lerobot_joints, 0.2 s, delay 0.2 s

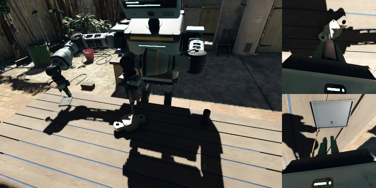R joints 110 89 -109 88 -78 74 52, 350 -583 65, -12 19 -98, -84 -55 0, 12. L joints 116 6 -89 88 -89 92 72, 464 -42 210, 0 0 -100, -17 -98 0, 33. Torso joints 427. Base. Camera 1108 221 690, -79 -26 -55, -28 96 -4
{"right_j1.pos": 110.3, "right_j2.pos": 89.1, "right_j3.pos": -108.9, "right_j4.pos": 87.8, "right_j5.pos": -78.1, "right_j6.pos": 74.4, "right_j7.pos": 51.9, "right_grip.pos": 11, "left_j1.pos": 115.8, "left_j2.pos": 6.0, "left_j3.pos": -88.6, "left_j4.pos": 87.9, "left_j5.pos": -88.9, "left_j6.pos": 91.7, "left_j7.pos": 72.1, "left_grip.pos": 30, "t1.pos": 426.7, "forward.pos": 0.0, "left.pos": 0.0, "turn_left.pos": 0.0}

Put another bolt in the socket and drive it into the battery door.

{"right_j1.pos": 106.1, "right_j2.pos": 87.4, "right_j3.pos": -110.8, "right_j4.pos": 79.5, "right_j5.pos": -71.9, "right_j6.pos": 69.3, "right_j7.pos": 51.7, "right_grip.pos": 11, "left_j1.pos": 115.9, "left_j2.pos": 6.0, "left_j3.pos": -88.6, "left_j4.pos": 88.0, "left_j5.pos": -88.8, "left_j6.pos": 91.8, "left_j7.pos": 72.1, "left_grip.pos": 0, "t1.pos": 426.8, "forward.pos": 0.0, "left.pos": -0.1, "turn_left.pos": 0.0}
